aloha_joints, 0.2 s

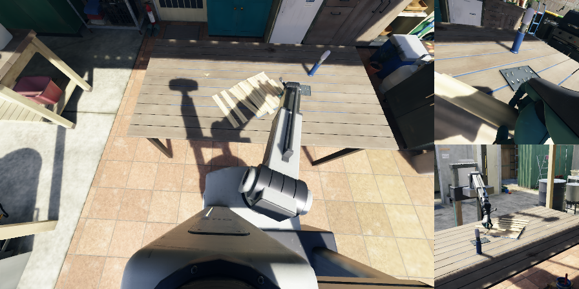R joints 22 72 163 -12 -36 51, 736 -273 43, 24 22 -94, 52 -85 -7, 15, tips 17 23 105, 17 73 105, 7 33 70, -8 29 64, -17 31 57. Torso joints 690. Base. Camera 10 172 884, 36 1 -93, 3 -100 0
[0.384, 1.264, 0.163, -0.207, -0.636, 0.892, 0.16, 0.017, 0.023, 0.105, 0.017, 0.073, 0.105, 0.007, 0.033, 0.070, -0.008, 0.029, 0.064, -0.017, 0.031, 0.057, 0.690, 0.000, 0.000, 0.000]

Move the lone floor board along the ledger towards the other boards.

[0.383, 1.276, 0.160, -0.205, -0.649, 0.889, 0.00, 0.017, 0.031, 0.102, 0.018, 0.065, 0.103, 0.007, 0.033, 0.071, -0.008, 0.029, 0.063, -0.016, 0.031, 0.057, 0.690, 0.000, 0.000, 0.000]
